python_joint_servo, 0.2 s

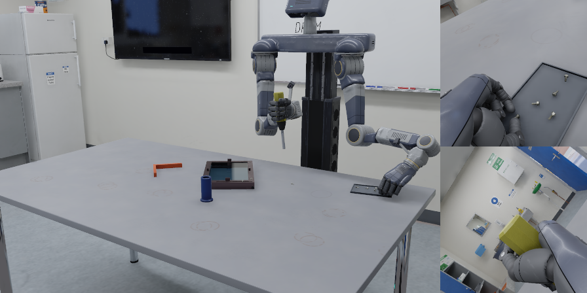R joints -38 25 -14 85 105 41 -18, 549 162 338, 63 76 14, 76 -65 7, 0, tips 36 63 103, 20 35 71, 6 34 71, -9 29 68, -21 28 67. L joints 52 29 22 62 30 -105 -78, 348 474 1, -8 -33 -94, -95 32 -3, 2, tips 18 -35 107, 18 -59 108, 6 -43 74, -10 -40 66, -21 -39 60. Torso joints 586. Base. Camera 1998 937 602, -78 -58 -24, -59 81 -2
right.servo_j([-0.671, 0.441, -0.250, 1.488, 1.833, 0.713, -0.309])
right.gripper.move(0.000)
right.move_thumb(0.036, 0.063, 0.103)
right.move_index(0.020, 0.035, 0.071)
right.move_middle(0.006, 0.034, 0.071)
right.move_ring(-0.009, 0.029, 0.068)
right.move_little(-0.021, 0.028, 0.067)
left.servo_j([0.903, 0.501, 0.383, 1.083, 0.528, -1.826, -1.362])
left.gripper.move(0.002)
left.move_thumb(0.018, -0.035, 0.107)
left.move_index(0.018, -0.059, 0.108)
left.move_middle(0.006, -0.043, 0.074)
left.move_ring(-0.010, -0.040, 0.066)
left.move_little(-0.021, -0.039, 0.060)
torso.move(0.586)
base.move(0.000, 0.000, 0.000)

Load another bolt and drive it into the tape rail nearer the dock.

right.servo_j([-0.672, 0.443, -0.249, 1.491, 1.847, 0.715, -0.328])
right.move_thumb(0.033, 0.074, 0.096)
right.move_index(0.021, 0.044, 0.053)
right.move_middle(0.006, 0.045, 0.056)
right.move_ring(-0.010, 0.042, 0.051)
right.move_little(-0.022, 0.040, 0.045)
left.servo_j([0.906, 0.499, 0.383, 1.074, 0.526, -1.819, -1.370])
